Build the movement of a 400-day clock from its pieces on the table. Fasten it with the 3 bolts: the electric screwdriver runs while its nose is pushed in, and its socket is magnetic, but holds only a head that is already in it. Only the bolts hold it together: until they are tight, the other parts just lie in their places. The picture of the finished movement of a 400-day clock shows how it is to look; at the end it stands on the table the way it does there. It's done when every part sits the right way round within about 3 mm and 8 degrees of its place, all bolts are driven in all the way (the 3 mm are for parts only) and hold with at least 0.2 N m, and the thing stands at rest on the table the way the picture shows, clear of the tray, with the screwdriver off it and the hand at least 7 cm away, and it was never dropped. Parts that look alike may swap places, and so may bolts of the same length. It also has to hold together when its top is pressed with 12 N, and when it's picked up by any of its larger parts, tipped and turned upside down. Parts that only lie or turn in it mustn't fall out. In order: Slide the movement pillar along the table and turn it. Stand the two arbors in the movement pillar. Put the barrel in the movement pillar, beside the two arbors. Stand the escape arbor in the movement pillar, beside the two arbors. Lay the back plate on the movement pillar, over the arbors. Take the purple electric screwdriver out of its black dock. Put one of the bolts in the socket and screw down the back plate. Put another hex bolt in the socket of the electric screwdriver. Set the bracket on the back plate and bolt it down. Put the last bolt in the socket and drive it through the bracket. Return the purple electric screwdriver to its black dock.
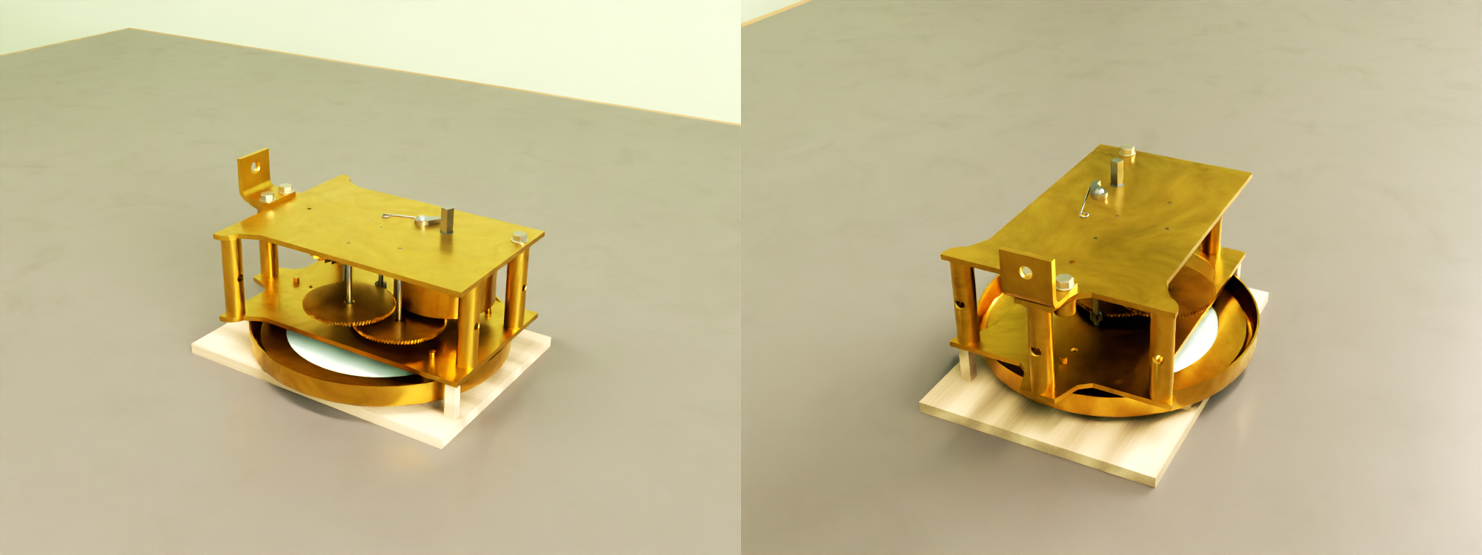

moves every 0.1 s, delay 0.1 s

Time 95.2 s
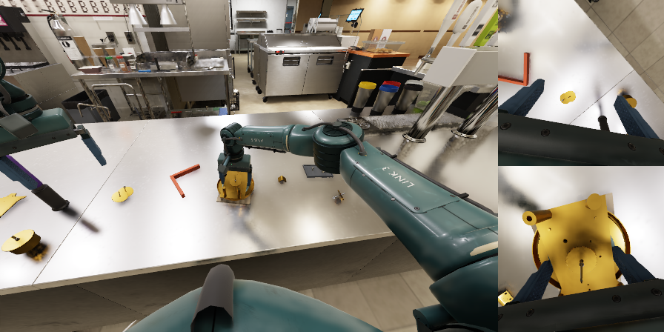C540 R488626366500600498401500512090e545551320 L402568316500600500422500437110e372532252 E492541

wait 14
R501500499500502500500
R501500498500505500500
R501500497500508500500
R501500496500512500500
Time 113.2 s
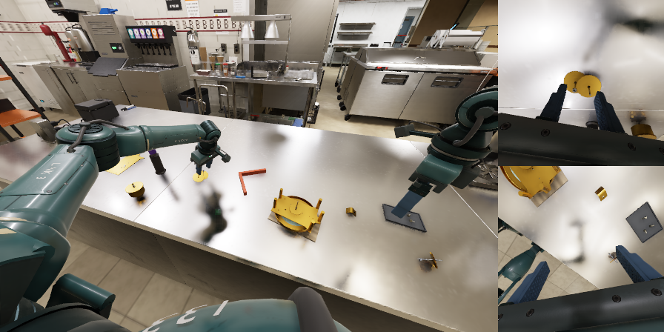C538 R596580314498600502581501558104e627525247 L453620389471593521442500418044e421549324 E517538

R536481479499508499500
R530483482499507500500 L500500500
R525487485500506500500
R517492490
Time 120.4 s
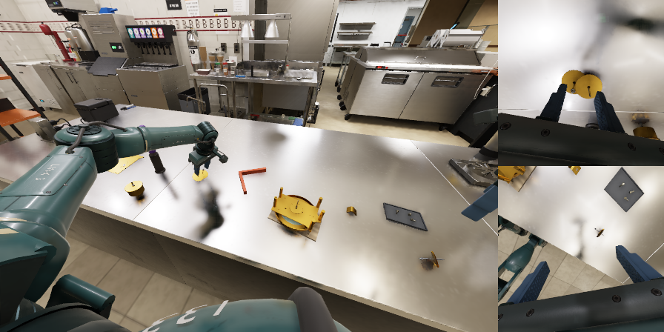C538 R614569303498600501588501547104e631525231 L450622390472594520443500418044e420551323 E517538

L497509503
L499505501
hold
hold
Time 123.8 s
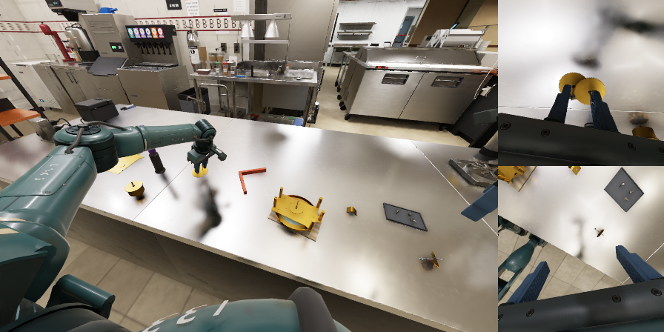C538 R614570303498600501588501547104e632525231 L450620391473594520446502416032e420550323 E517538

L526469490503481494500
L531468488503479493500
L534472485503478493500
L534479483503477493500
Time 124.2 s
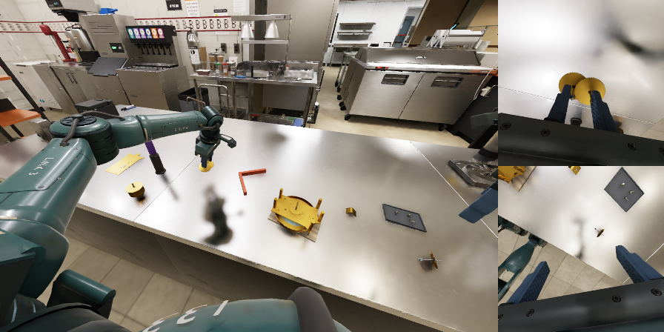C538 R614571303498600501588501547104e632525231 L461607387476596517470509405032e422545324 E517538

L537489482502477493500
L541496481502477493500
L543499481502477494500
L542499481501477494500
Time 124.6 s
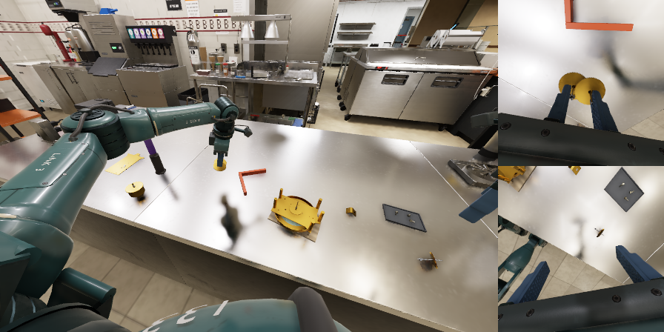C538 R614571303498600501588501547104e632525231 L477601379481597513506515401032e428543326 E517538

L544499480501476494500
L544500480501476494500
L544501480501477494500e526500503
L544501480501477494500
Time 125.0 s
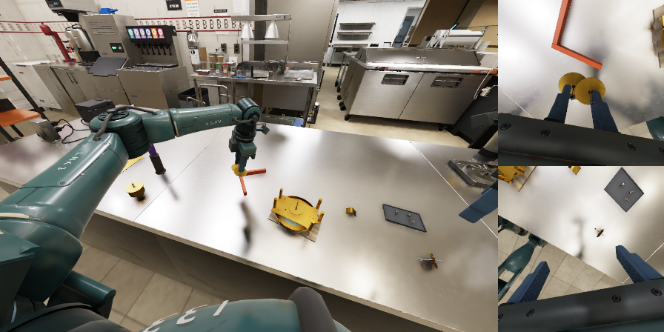C538 R614571303498600501588501547104e632525231 L497601372486599509541515410032e438545328 E517538

L544500482500476495500
L543500483500476495500
L543501482500476495500
L543501481499476495500
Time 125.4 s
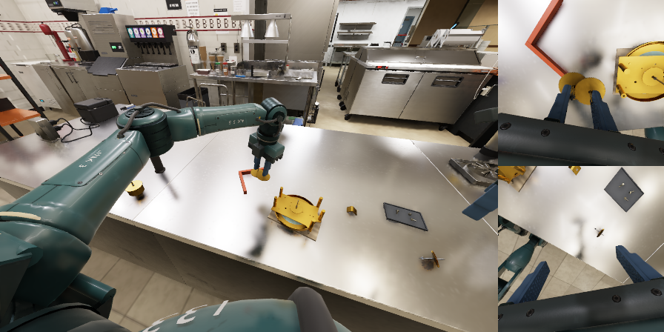C538 R614569303498600501588501547104e631525231 L516599364491599506571511431032e451543329 E517538

L543501482499476496500
L542501483499477496500
L538502484499479496500
L532504485499482497500
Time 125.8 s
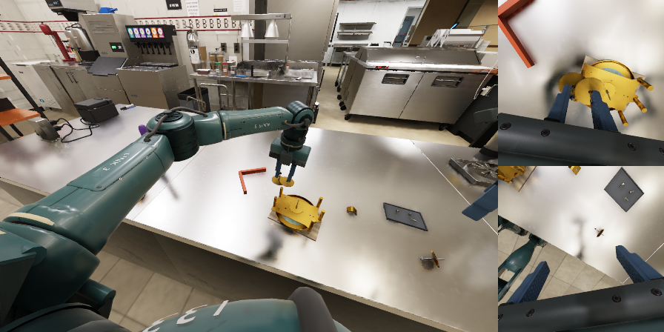C538 R614569303498600501588501547104e631525231 L534600357496600502592505460032e465545327 E517538

L523507489499487498500
L513508494499493499500
L505506497500497499500
L501503499
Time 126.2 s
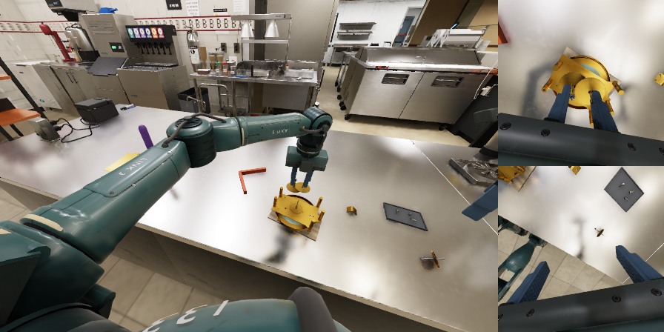C538 R614569303498600501588501547104e631525231 L544602352499600500598501480032e474547324 E517538

hold
hold
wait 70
L500501499
L500502499499499500500
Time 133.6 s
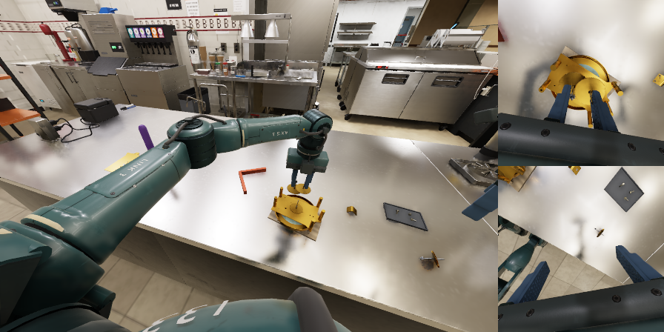C538 R614569303498600501588501547104e631525231 L545603352499600500598501480032e473547324 E517538

L500508499
L501514499499500499500
L501520499
L500522500
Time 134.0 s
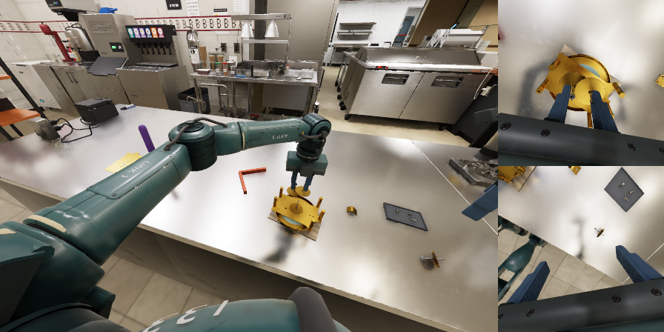C538 R614569303498600501588501547104e631525231 L545607352500600499598500481032e474549324 E517538

L500520500
L500515500
L500510500
L500506501
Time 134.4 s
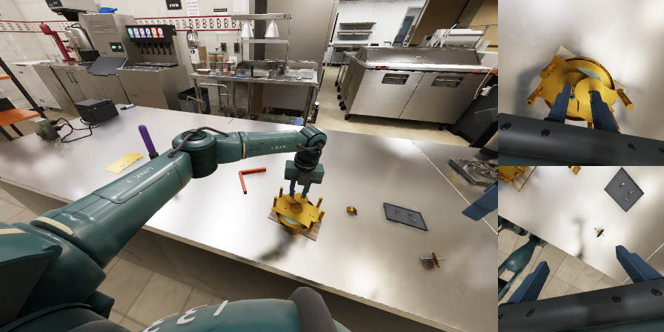C538 R614569303498600501588501547104e631525231 L545615352500600499598500481032e474554324 E517538

hold
hold
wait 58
L500500499
L499501498500499500500
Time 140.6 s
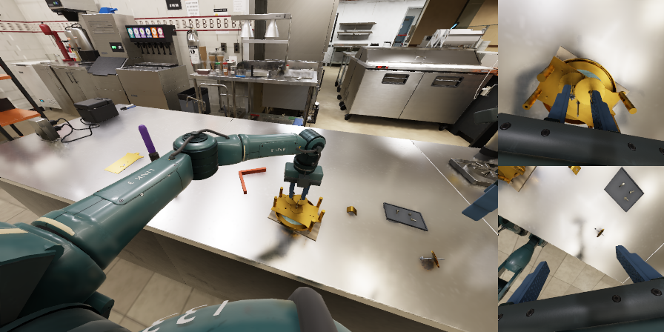C538 R614569303498600501588501547104e631525231 L545616352500600499598499481032e474554324 E517538

L498502497
L498503498
L499503499501500500500
hold
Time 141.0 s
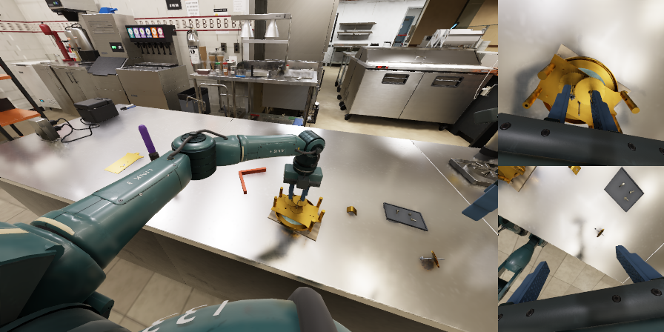C538 R614569303498600501588501547104e631525231 L544617351500600499598499482032e473555324 E517538

hold
hold
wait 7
L500501500
hold
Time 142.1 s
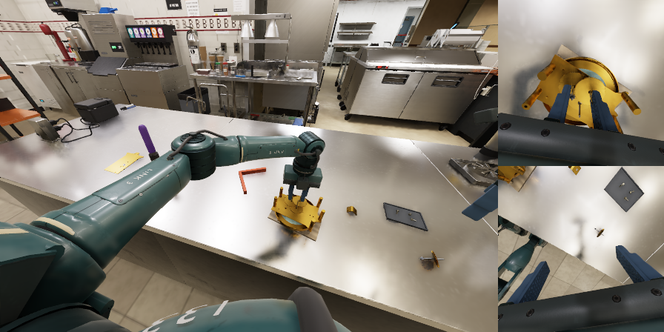C538 R614569303498600501588501547104e631525231 L544618351500600500598500482032e473555324 E517538

L500501500
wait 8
L500501500500500500514
L500501500500500500510
hold
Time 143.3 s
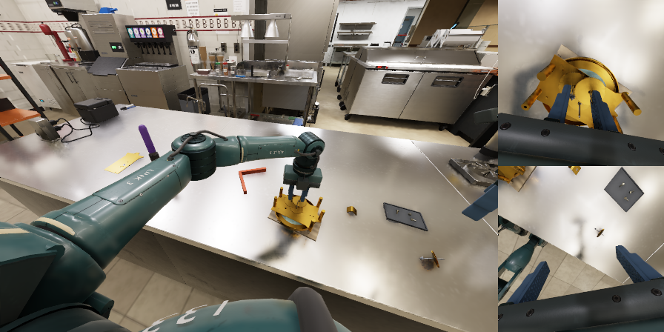C538 R614569303498600501588501547104e631525231 L544618351500600500598500482033e473555324 E517538

hold
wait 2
L500499500
L500498500
L499495500
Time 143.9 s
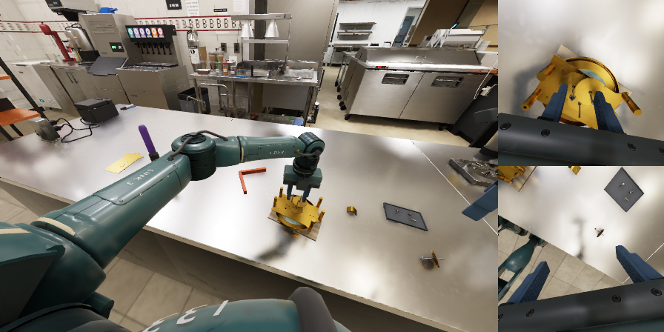C538 R614569303498600501588501547104e631525231 L544618351500600500598500482042e473555324 E517538

L499491500
L499486500
L500482500
L500483500
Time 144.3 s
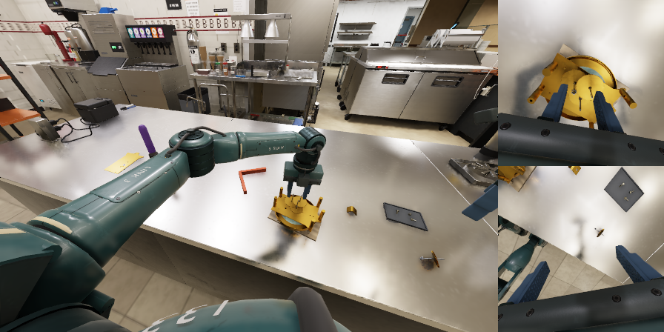C538 R614569303498600501588501547104e631525231 L544613351500600500598500482042e472553325 E517538

L500488500
L500493500
hold
hold
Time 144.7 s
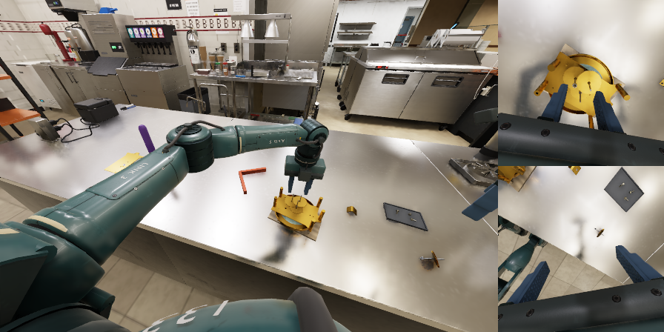C538 R614569303498600501588501547104e631525231 L544609351500600500598500482042e472550325 E517538

L500500500
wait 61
E503500
E517500
E538500
E550500
E542500
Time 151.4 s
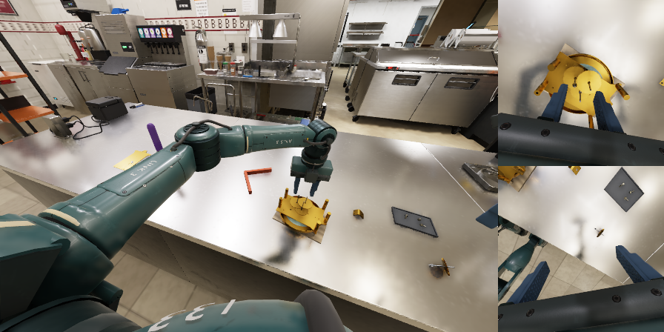C538 R618569296498600501591501541104e631525223 L551609348500600500597500476042e478550327 E521538

hold
hold
hold
hold
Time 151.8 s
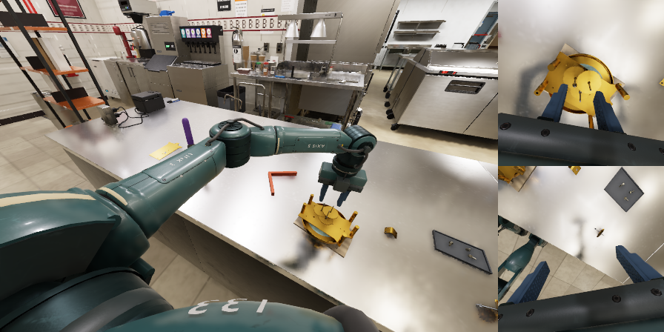C538 R626569278498600502596501528104e629525205 L568609340500600500593500462042e492550329 E529538

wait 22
L500500500499500500503
L499500501
L496500502500499500493
L487499504501497500500
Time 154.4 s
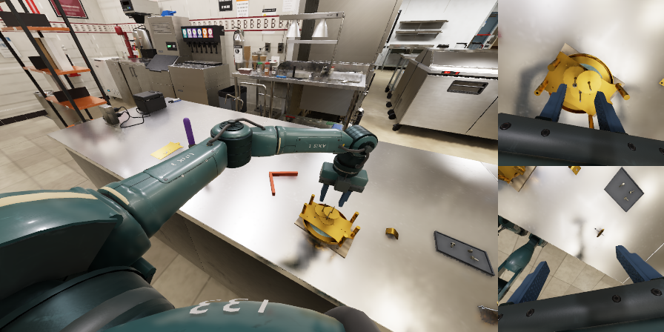C538 R626569278498600502596501527104e629525204 L568609340500600499592499462045e492550329 E529538

L477499508500496500496
L467498512500494500500
L460498515500492500500
L456497515500492500500
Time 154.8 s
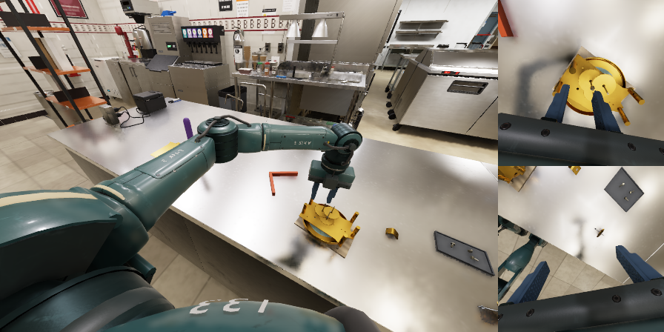C538 R626569278498600502596501527104e629525204 L558608343500600500595499468036e482550334 E529538

L455497514500492500495
L455498513500492501500
L455499513499491501500
L455499513499491500500
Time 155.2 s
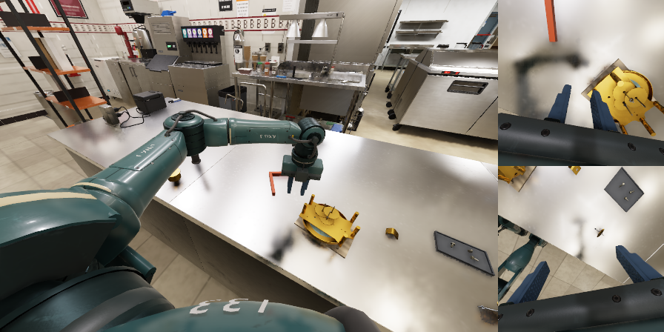C538 R626569278498600502596501527104e629525204 L539607349501600500598499480031e463549339 E529538

L455500514500492500496
L454499515500492501500
L453499516500492501500
L453499516500492501500
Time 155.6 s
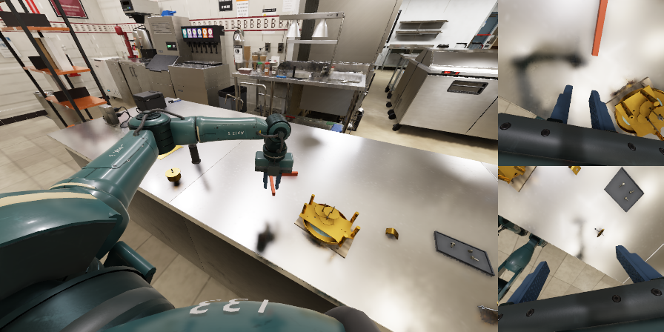C538 R626569278498600502596501527104e629525204 L519607355501600500600499493027e444549339 E529538

L454499516500491501496e463495491
L454499515500491500500
L455499515500492500500
L454499516500492501500
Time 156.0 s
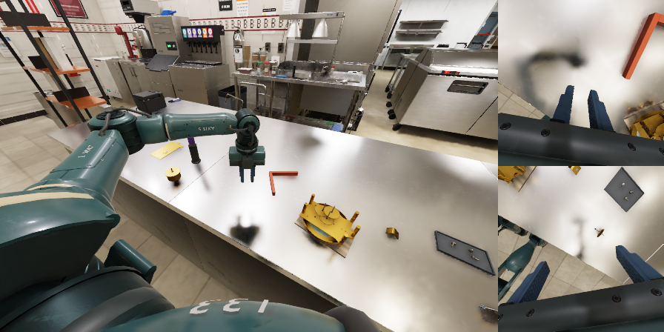C538 R626568278498600502596501527104e629525204 L498605362500600500600499506023e427547334 E529538

L454499516500492501496
L454499516500492500500
L454500515500491500500
L454500514500491500500
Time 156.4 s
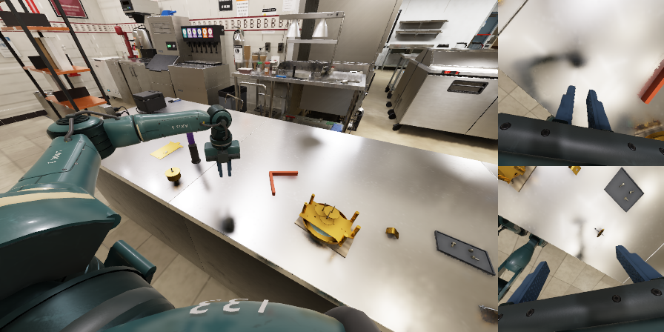C538 R626568278498600502596501527104e629525204 L478605369500600500598500518019e413547328 E529538

L454499514500492501500e479495484
L454498514500492501500
L455498515500491500503
L455498515500491500500
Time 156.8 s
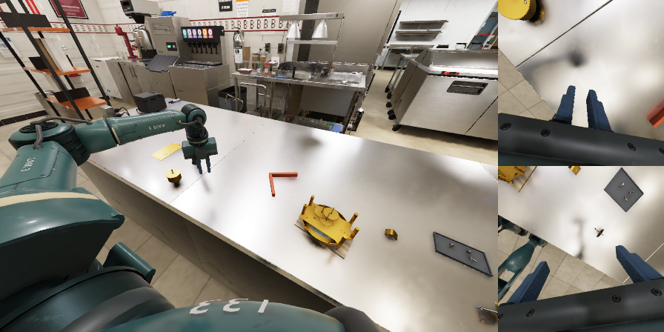C538 R626570278498600502596501527104e629525204 L457607375500600500595500531019e404548321 E529538

L455498515500492501500
L454500515501492501496
L454501515501492500500
L460502514500493500500
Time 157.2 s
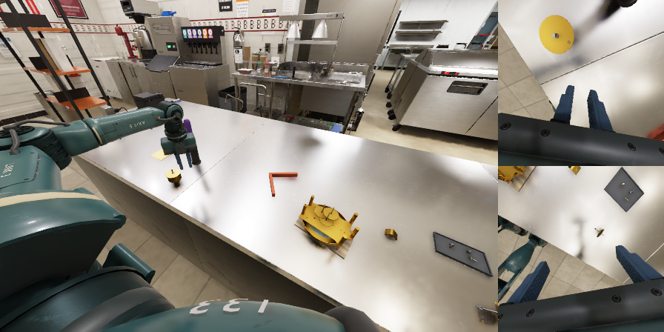C538 R626570278498600502596501527104e629525204 L437606382499600500590500543021e398548316 E529538

L466504512500493500500
L476508509500495501500
L485511505
L494509502
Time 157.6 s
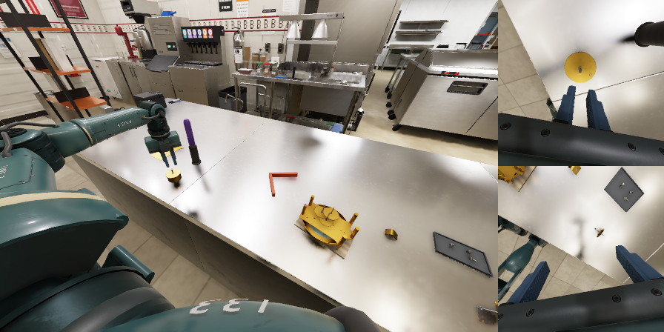C538 R626570278498600502596501527104e629525204 L422608387500600500586500551018e397548315 E529538

L499506501501500500500
L500503500
hold
hold
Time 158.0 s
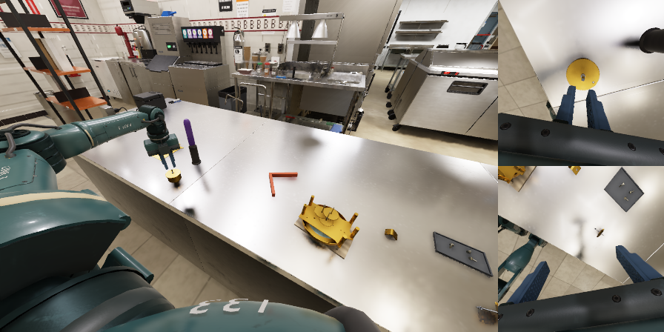C538 R626570278498600502596501527104e629525204 L420611388499600501586500552018e397549314 E529538

hold
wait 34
L499501502
L497503505
L497508507500499500500
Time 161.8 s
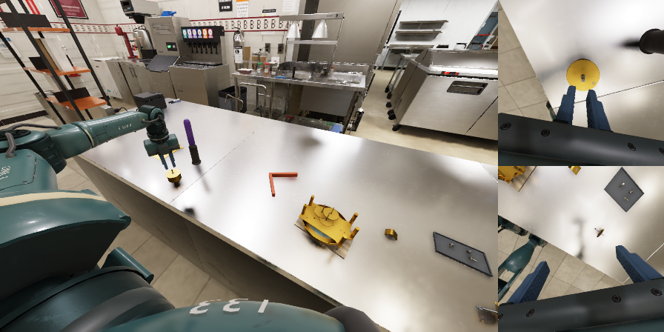C538 R626570278498600502596501527104e629525204 L419611388499600501586500552018e397549315 E529538

L497514507
L498517505
L499517502
L499512501
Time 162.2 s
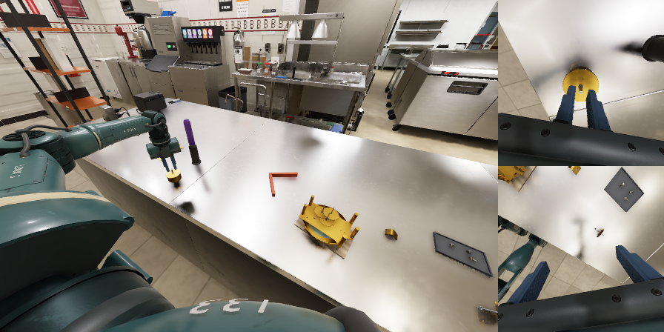C538 R626570278498600502596501527104e629525204 L419617391499600500585500552018e400550317 E529538

L500506500
L500502500
hold
hold
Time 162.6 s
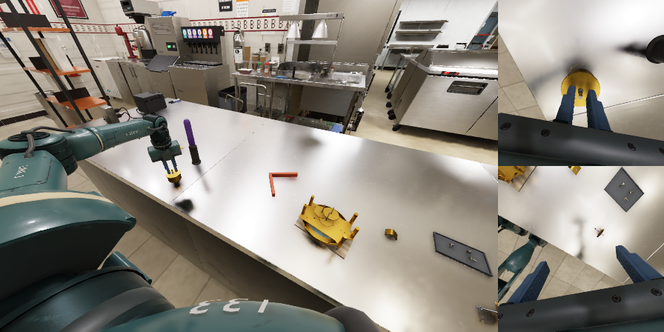C538 R626570278498600502596501527104e629525204 L418620391499600501585500552018e400551317 E529538

L500500500500500499482
hold
L500500500
hold
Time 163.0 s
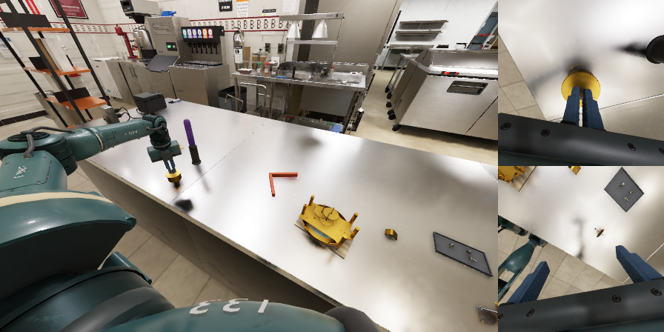C538 R626570278498600502596501527104e629525204 L418620391500600501585500552006e400551317 E529538

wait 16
L500499500
L500496500
L500491499
L501487498
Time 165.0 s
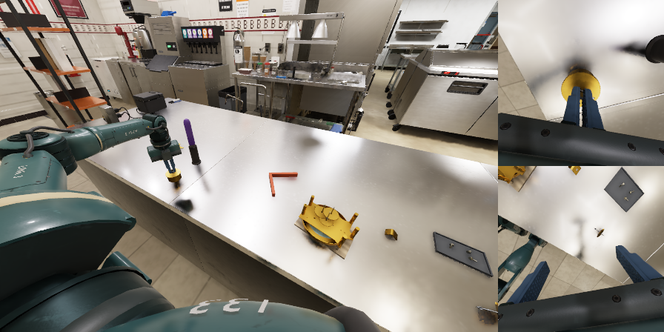C538 R626570278498600501596501527104e629525204 L418619391500600501585500552006e400551317 E529538

L506484497
L514484495
L524487491
L534490486
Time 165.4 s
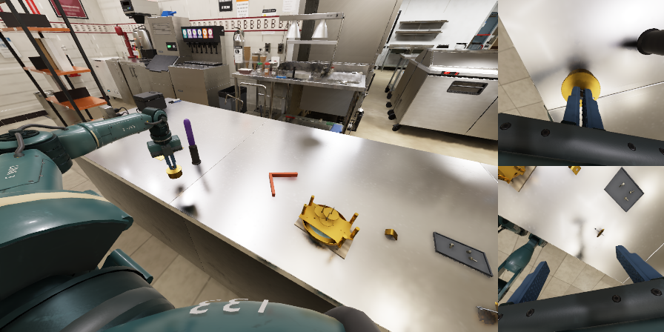C538 R626570278498600501596501527104e629525204 L423613389500600501585499553006e399549316 E529538

L542492484
L547493483
L549492481
L548492481
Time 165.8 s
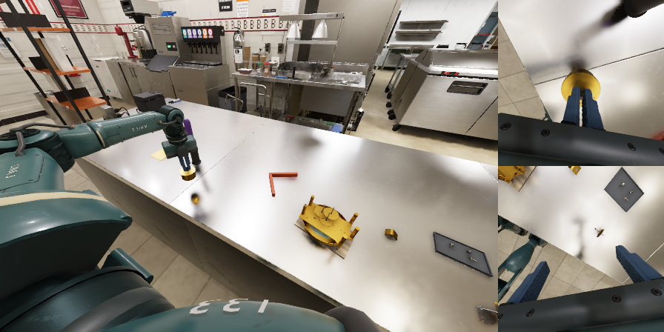C538 R626570278498600501596501527104e629525204 L441609382500600501585500552006e400549317 E529538

L547492481
L548493481500499500500e515498513
L548493481
L549492480
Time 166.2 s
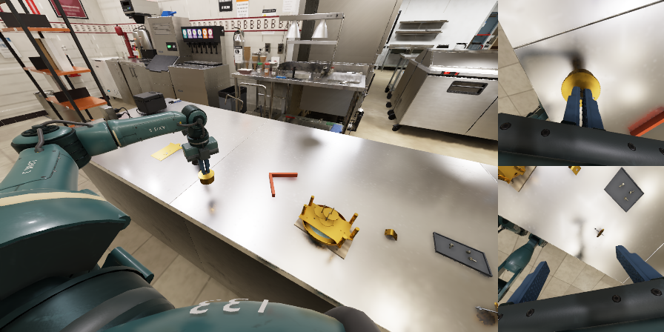C538 R626571278498600501596501527104e629526204 L462607373500600501585500553006e405550321 E529538

L548492480
L549492481499500499500e526498517
L549493480
L548493480
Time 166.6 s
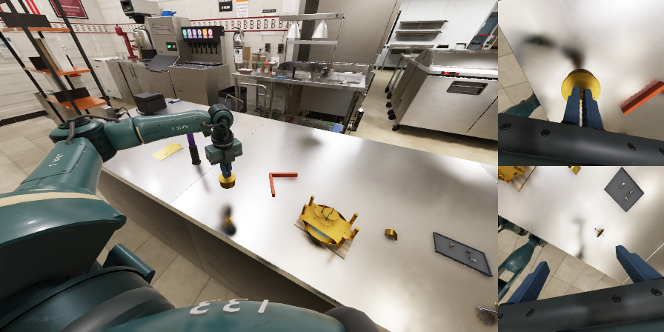C538 R626570278498600501596501527104e629525204 L484603365500600501584499554006e415549329 E529538

L547493480
L547493481
L547494481
L548494481
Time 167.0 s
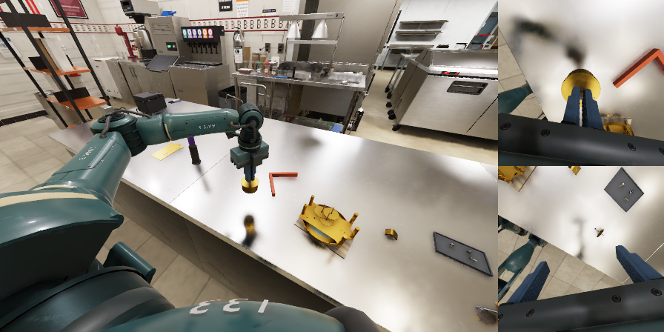C538 R626570278499600502596501527104e629525204 L505600356500600500584500553006e430549335 E529538

L548494482500499500500
L547493482
L547492482e544493503
L547491482500500499500
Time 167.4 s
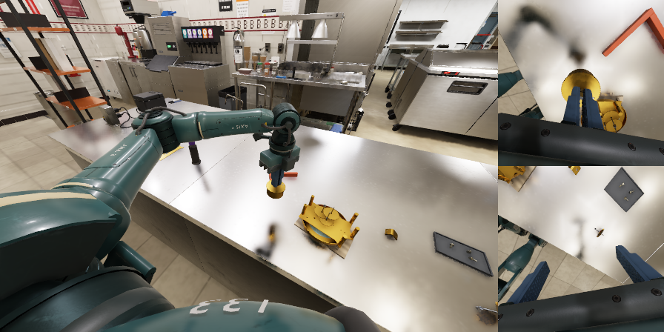C538 R626570278499600501596501527104e629525204 L525598348500600500584500554006e449548339 E529538

L548491481
L547493480
L543496481
L537499485
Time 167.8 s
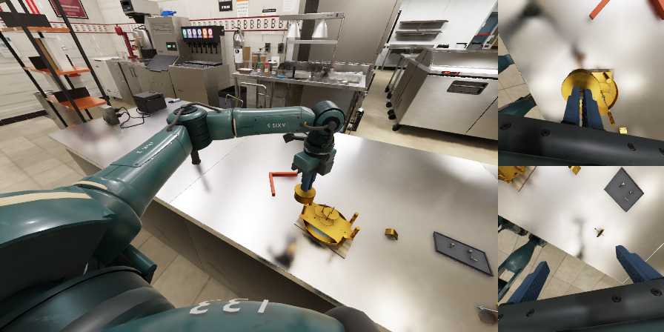C538 R626570278498600501596501527104e629525204 L546594340500600500584500554006e469546338 E529538

L526503490
L515505494
L506505498
L502504500
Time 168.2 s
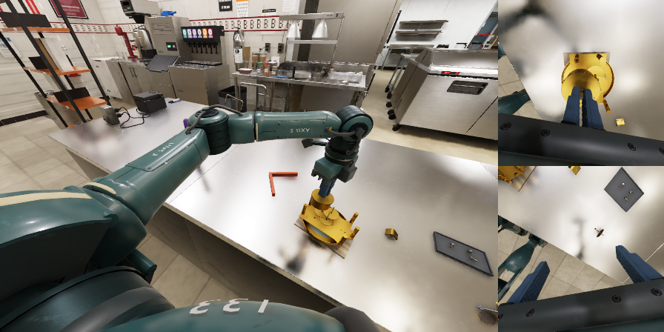C538 R626570278498600501596501527104e629525204 L556596336501600500584499554006e481546335 E529538

hold
hold
hold
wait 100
L500501500500499500500
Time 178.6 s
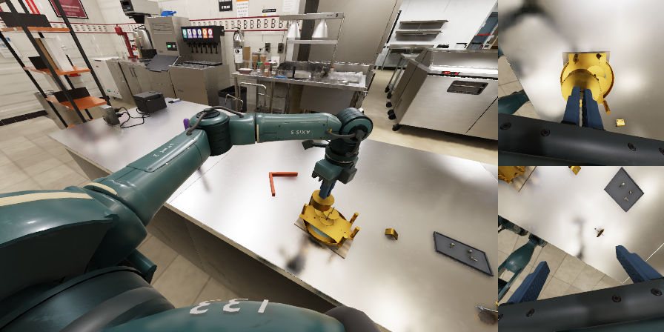C538 R626570278498600502596501527104e629525204 L556597336501600500584499554006e481546334 E529538

L500503499
L500509499500498500500
L500515499501498499500
L499521499
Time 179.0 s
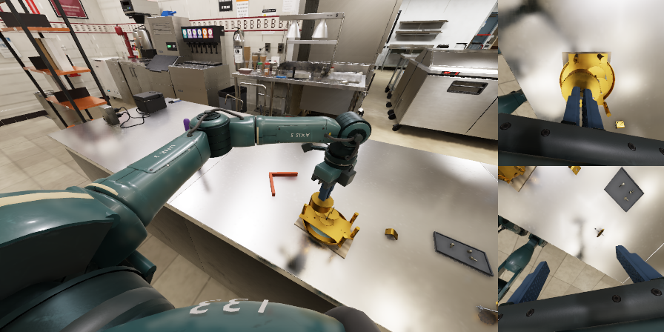C538 R626570278498600502596501527104e629525204 L556600336501600500583499556006e481547334 E529538

L499523500
L499521500
L500516500
L500510499
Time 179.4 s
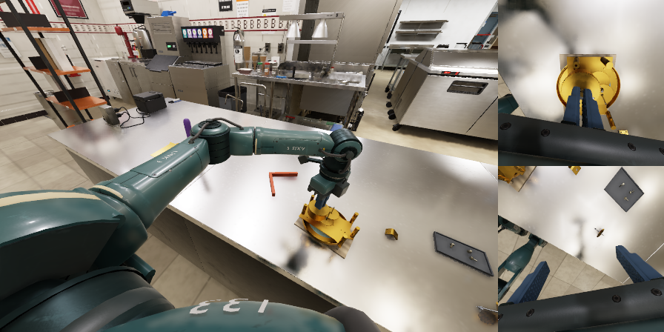C538 R626570278498600502596501527104e629525204 L556609336502600501582498557006e480552334 E529538

L500505500
hold
hold
hold
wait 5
